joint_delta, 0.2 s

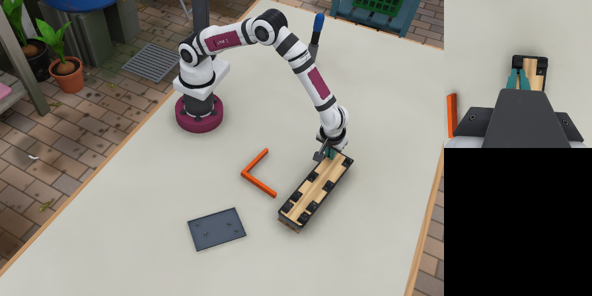R joints 8 49 87 12 55 -120, 474 12 818, 6 32 -95, 98 -19 0, 6. Camera 539 -804 1764, -31 55 -78, 87 49 1

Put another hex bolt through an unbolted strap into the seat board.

R500502499499500498515
